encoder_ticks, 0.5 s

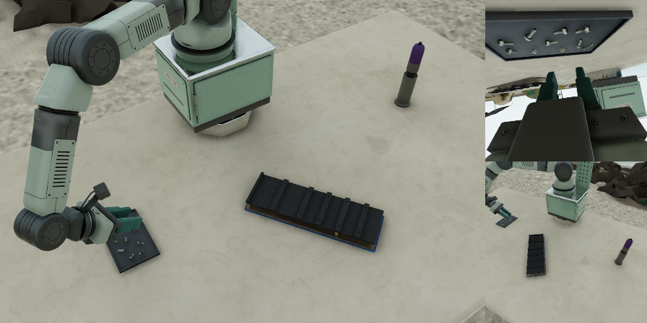R joints 65 78 11 62 2 88 16, 263 -380 54, -20 75 -63, -97 -26 0, 30. Camera 944 -500 898, -59 36 -72, 53 85 -1
2786,2940,2175,2758,2076,3052,2233,30

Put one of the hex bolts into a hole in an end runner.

2754,3020,2172,2633,2041,3171,2193,30
